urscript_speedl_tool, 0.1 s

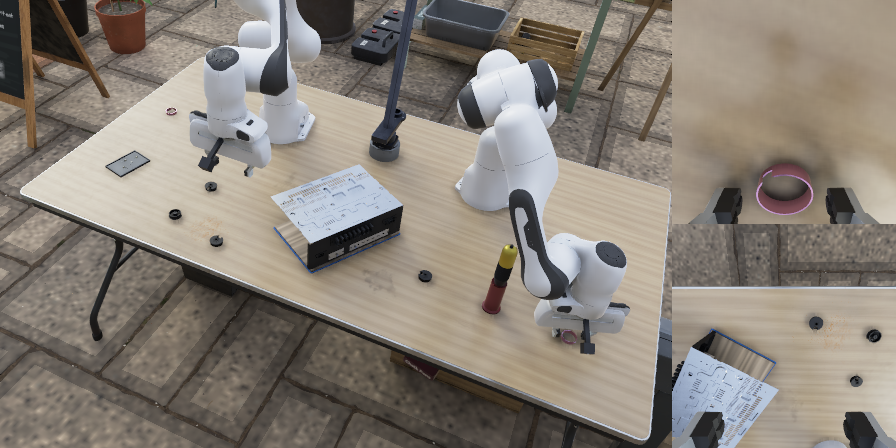R -205 898 1165, 0 100 0, -91 0 42, 80. L 636 1195 928, 0 100 0, -100 0 9, 56. Camera 1215, 3 68 73, 100 -5 0

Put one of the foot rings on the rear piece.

speedl(in_tool([0.000, 0.000, 0.000, 0.00, 0.00, 0.00]), a=5) # right
rq_move(0) # right
speedl(in_tool([0.002, -0.002, 0.011, 0.00, 0.00, 0.00]), a=5) # left
rq_move(76) # left
